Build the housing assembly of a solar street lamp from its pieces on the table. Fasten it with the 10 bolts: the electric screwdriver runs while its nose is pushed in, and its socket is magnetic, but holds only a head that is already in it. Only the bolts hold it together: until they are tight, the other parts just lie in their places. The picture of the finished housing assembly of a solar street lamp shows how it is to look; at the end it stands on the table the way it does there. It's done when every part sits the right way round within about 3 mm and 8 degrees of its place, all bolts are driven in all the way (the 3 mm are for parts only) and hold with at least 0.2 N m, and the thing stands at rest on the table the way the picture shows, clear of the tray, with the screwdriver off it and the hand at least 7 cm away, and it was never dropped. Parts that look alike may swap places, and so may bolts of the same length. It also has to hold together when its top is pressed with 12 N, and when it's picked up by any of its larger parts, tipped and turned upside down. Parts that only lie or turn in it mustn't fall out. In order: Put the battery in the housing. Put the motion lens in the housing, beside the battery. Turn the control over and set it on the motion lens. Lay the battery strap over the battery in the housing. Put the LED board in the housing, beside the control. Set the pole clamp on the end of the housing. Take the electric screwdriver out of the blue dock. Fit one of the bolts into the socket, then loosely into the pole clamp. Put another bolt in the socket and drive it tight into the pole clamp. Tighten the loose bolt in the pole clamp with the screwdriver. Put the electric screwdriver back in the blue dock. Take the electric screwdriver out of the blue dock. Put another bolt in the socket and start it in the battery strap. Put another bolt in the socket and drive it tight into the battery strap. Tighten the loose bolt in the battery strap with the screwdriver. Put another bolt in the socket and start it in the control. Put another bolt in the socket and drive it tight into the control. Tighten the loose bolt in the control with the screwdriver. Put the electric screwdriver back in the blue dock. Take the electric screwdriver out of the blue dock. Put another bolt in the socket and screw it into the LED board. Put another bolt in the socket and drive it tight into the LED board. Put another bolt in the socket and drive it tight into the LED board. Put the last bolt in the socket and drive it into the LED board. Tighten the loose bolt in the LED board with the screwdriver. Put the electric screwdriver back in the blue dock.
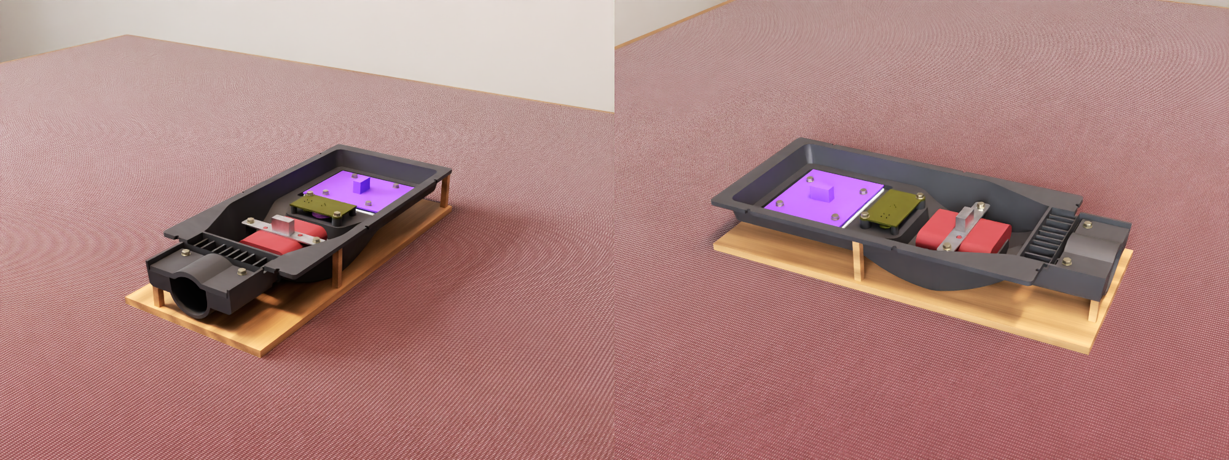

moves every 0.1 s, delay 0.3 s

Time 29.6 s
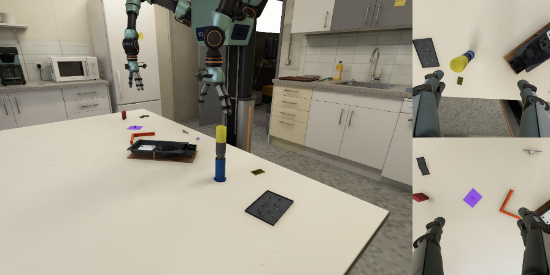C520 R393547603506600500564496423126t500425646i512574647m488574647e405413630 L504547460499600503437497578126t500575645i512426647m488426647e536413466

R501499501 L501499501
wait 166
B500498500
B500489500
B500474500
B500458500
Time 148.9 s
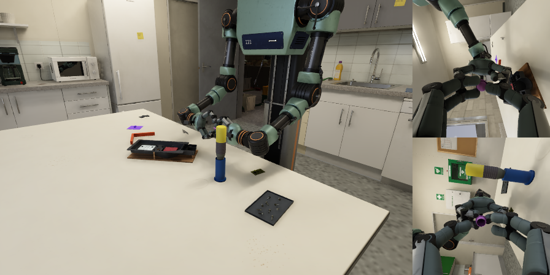C520 R509574488558503418482598491030t500476630i512523631m488523631e528538580 L509576492436500577487598489007t500515630i512490631m488491631e602538488

Rt500505500
Ri500495500m500494500
Rt500503500i500495500m500494500
Rt500503500i500495500m500494500
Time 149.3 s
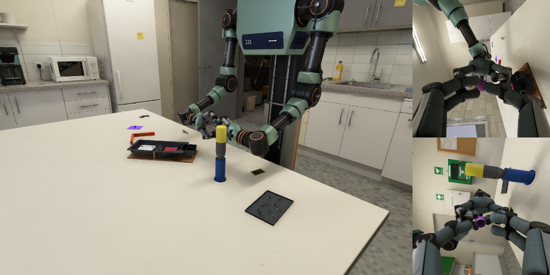C520 R509574488558503418482598491026t500478630i512521631m488521631e529538580 L509576492436500577487598489007t500515630i512490631m488491631e602538488

Ri500495500m500494500
Rt500504500i500494500m500494500
Rt500504500i500494500m500494500
Rt500504500i500494500m500494500
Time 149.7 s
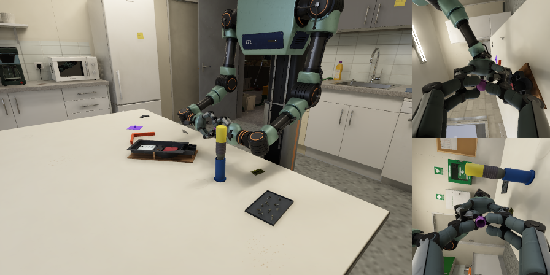C520 R509574488558503418482598491017t500482630i512515631m488515631e529538580 L509576492436500577487598489007t500515630i512490631m488491631e602538488

Rt500504499i500494499m500499499
Rt500501498i500499499m500498498
Rt500503497i500499498m500496497
Rm500495497
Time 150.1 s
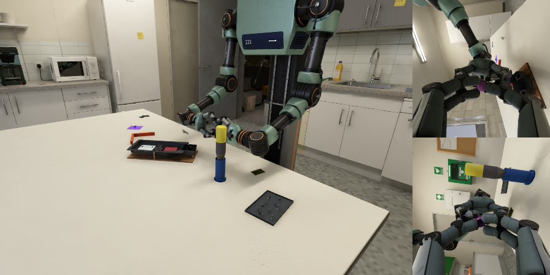C520 R509574488558503418482598491006t500485631i512508631m488510632e529538580 L509576492436500577487598489007t500515630i512490631m488491631e602538488

hold
Rt500505498i500498500m500494498
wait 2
Ri500498499m500494497
hold
Lt500498499i500503499m500501500
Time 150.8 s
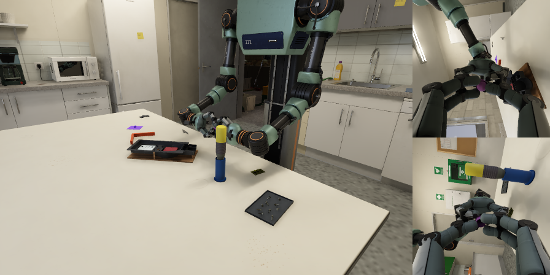C520 R509574488558503418482598491006t500485630i512507631m488510632e529538580 L509576492436500577487598489007t500515630i512490631m488491631e602538488

Lt500499500i500501500m500501500
Lt500501500i500499500m500499500
Lt500503500i500497500m500497500
Lt500505500i500495500m500495500
R501499500 Lt500507500i500491500m500490500
Lt500503500m500489500
Ri500499499 Lm500489501
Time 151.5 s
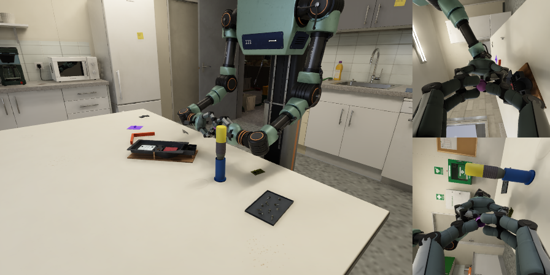C520 R509574488558503418482598491006t500485630i512507631m488510632e529538580 L509576492436500577487598489009t500516630i512489631m488490631e602538488

Lm500496500
Rm500494496 Lt500499500m500501500
L503499498
L507499493
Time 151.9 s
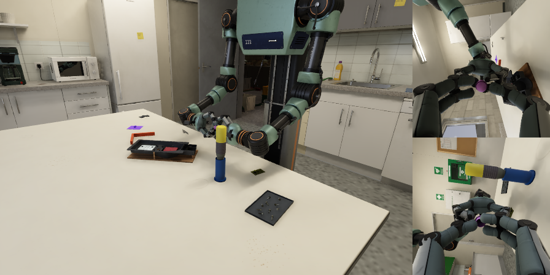C520 R510574488558503418482598491006t500485630i512507630m488509632e529538580 L509576492436500577487598489023t500521630i512481631m488480631e602538488

L511499490
Ri500499500 L511499489
L508499492
L504499496
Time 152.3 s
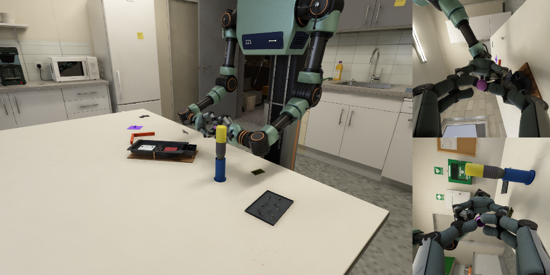C520 R509574488558503418482598491006t500485630i512507630m488510632e529538580 L510576491436500577487598489022t500520630i512481631m488481630e603538487

L502499499
hold
hold
hold
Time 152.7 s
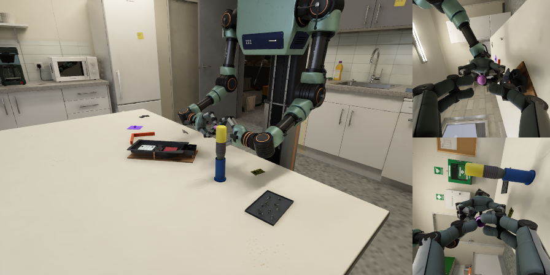C520 R510574488558503418482598491006t500485630i512507631m488510632e529538580 L513576487436500577487598489022t500520630i512481631m488481630e605538485

hold
hold
hold
Rt500505497
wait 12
R497499505 L505500495
R489499512501500501500 L513500485
R482501514503500505500 L518500477500500497500
R477502510506499511500 L520500473499500492500
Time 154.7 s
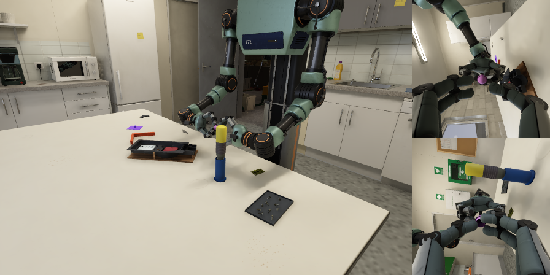C520 R510574488558503418482598491006t500485630i512507631m488510632e529538580 L513576487436500577487598489022t500520630i512481631m488481630e605538485

R475503506509499516500i500500501 L517500474499499487500
R474503504510499517500 L513501478499498483500
R475504504510499517500 L509501483499498481500
R474504504510498517500i500499500 L507501485499498481500
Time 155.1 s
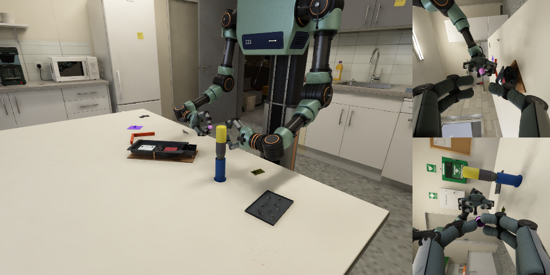C520 R502575492557514419472596497006t500485630i512507631m488510632e525537583 L520576477437506577494599488022t500520630i512481631m488481630e609537479

R475504504510497517500i500499499 L507501485499497481500
R474504504511497517500 L507501484499496481500
R474504504511497516500 L508501484499495481500
R474504503511497517500 L508501485499495481500
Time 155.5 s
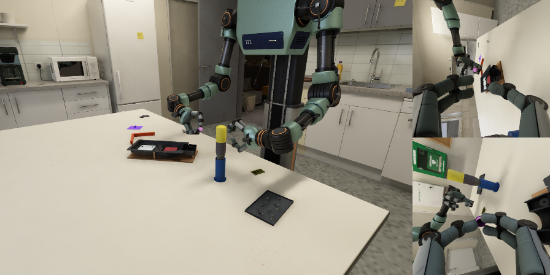C520 R491578494553539424450586509006t500486630i512507632m488509632e520536585 L524578470439523575521597487022t500520630i512481631m488481630e615536475

R475505503511496516500 L507501486498494482500
R475504503511496516500 L506501486498494482500
R473503503511495516500 L507501485498493482500
R474504503512495516500 L507501485498492482500
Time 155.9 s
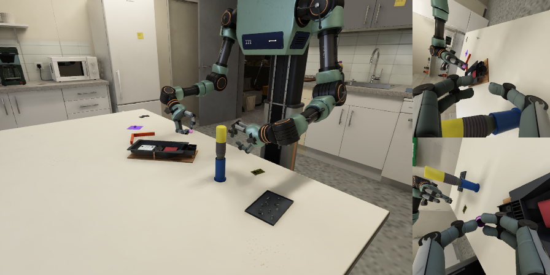C520 R480582495544561434431570519006t500486630i512508631m488509631e515535582 L527579463443541571547587487022t500520630i512481631m488481630e618535472

R475505503512494515500 L507501486497492483500
R475506503512494515500i500498499 L507501485497492483500
R475506503512494515500 L507501485497491483500
R475505503512494515500 L507501485497490483500
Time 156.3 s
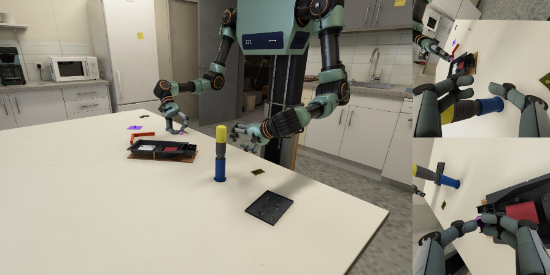C520 R470584497535577447418553523006t500486630i512508631m488509631e510533576 L530581457448555565566574490022t500520630i512481631m488481630e620534469

R474505503513494515500 L506500486496490484500
R474504503513494514500 L506501485496489484500
R474504503514493514500 L506501485495489485500
R475505503514493513500 L507502486495489485500
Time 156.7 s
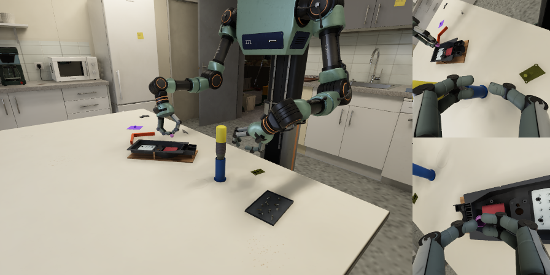C520 R458588499519592466407528522006t500486630i512508631m488509631e507531568 L533582450457572555585553498022t500520630i512481631m488481630e620534467

R478508502512494512500 L507501487495488486500
R483514502510495510500 L507502486495488486500
R490518502507497507500 L506501486494487486500
R496517502 L506501486494487486500
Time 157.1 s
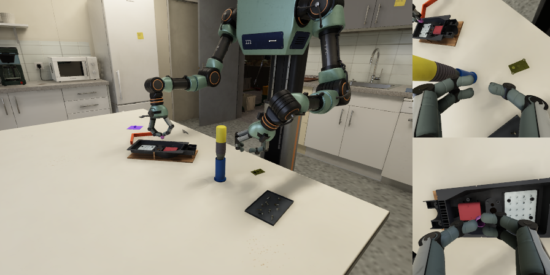C520 R448591501506598484402508517006t500486630i512508631m488509631e504527559 L536583444465582545593536507022t500520630i512481631m488481630e618534466

R500512501 L506501486493487487500
R501505501i500498498 L506501486493487488500
L506501487492486488500
L506501486492486488500
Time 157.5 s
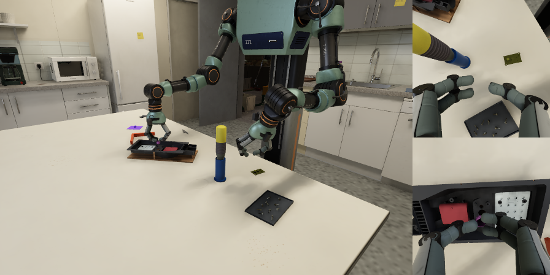C520 R442599502497600494401497513006t500486630i512508631m488509631e502524555 L539585437477592532596516524022t500520630i512481631m488481630e616534467

L506501486492486489500
L506501485491486490500
L506502486491486490500
L505501488492488492500
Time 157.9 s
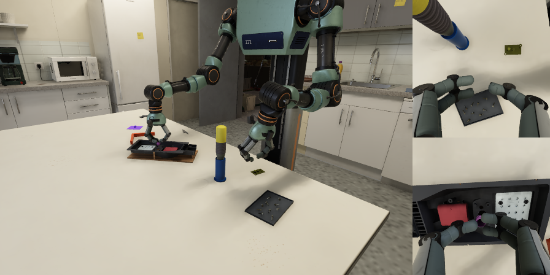C520 R442600502496600494401497513006t500486630i512508631m488509631e502524555 L541586430488598518591504541022t500520630i512481631m488481630e611535468

L505500490493490494500
L504500493495493496500
L502500497497496497500
hold
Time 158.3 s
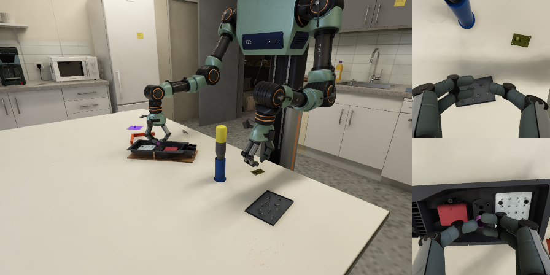C520 R442600502496600494401497513006t500486630i512508631m488509631e502524555 L543587424498600505582498557022t500520630i512481631m488481630e607535470

R500499501
hold
hold
hold
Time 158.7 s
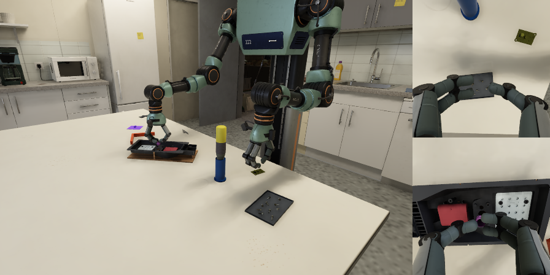C520 R442600502496600494401497513006t500486630i512508631m488509631e502525555 L544587423502600502579498562022t500520630i512481631m488481630e605535471

hold
Rm500495497
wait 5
L501499500
R501502501
R500504501501500500500
R500505501
R500504501
R501505501
R500505501501500501500
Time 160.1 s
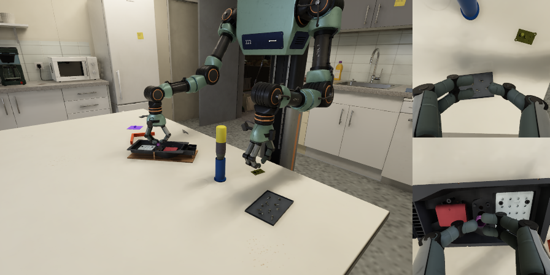C520 R442601502496600495401497513006t500486630i512508631m488509631e502524554 L544587422502600502579498561022t500520630i512481631m488481630e605535470

R500505501
R500504501
R501504501
R501505501
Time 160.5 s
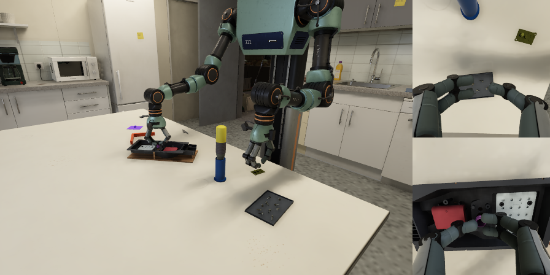C520 R442604502496600496401497513006t500486630i512508631m488509631e501523554 L544587422502600502579498561022t500520630i512481631m488481630e605535470

R501505501
R501505501
R501503501
hold
